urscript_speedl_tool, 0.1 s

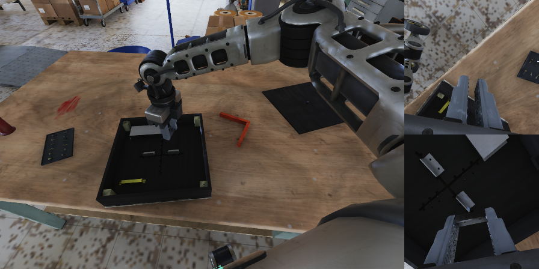R -101 401 352, 0 100 0, 36 0 93, 35. L -431 262 151, -1 100 -1, -51 0 86, 10. Base. Head -20 50. Camera 1278, 0 77 64, 100 0 0

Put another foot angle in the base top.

speedl(in_tool([0.097, 0.020, 0.054, 0.00, -0.02, -1.09]), a=5) # right
rq_move(210) # right
speedl(in_tool([0.000, 0.000, 0.000, 0.00, 0.00, 0.00]), a=5) # left
rq_move(231) # left
set_base([0.000, 0.000, 0.00])
set_head([0.00, 0.00])
